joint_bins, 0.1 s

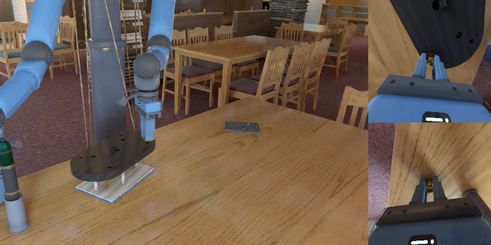R joints 29 32 46 0 -67 3, 570 -490 14, 15 -9 -98, 53 85 0, 20. L joints -28 34 63 -1 -97 122, 567 -44 129, 0 0 -100, -100 -6 0, 20. Torso joints 724. Base. Camera 1478 -372 573, -83 41 -38, 43 90 3

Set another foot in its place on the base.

128 128 128 128 128 128 0 128 130 125 128 128 105 0 128 128 128 128
